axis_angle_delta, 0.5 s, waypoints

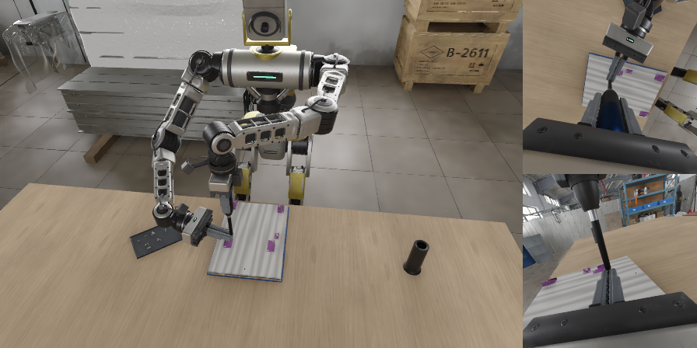R 525 -49 831, 14 98 -13, 99 -14 0, 2. L 527 -37 968, -1 0 -100, -100 -4 1, 31. Base. Camera 1140 176 1590, -76 -15 -63, -17 99 -3

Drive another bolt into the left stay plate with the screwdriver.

right position: 0.0 0.0 0.4; rotation: 0.95 -0.24 0.21 1.0; gripper: 0.5
left position: 0.0 0.0 0.2; rotation: 0.00 -0.99 -0.15 0.3; gripper: 0.0
base: 0.0 0.0 0.0
